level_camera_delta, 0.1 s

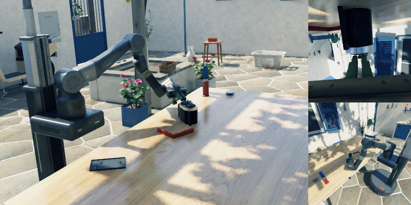R 133 575 1938, 32 14 -94, 95 0 32, 8. Base. Camera 1441, -1 29 96, 100 5 0

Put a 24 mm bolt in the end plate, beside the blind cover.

R501501500500500500515 B500500500
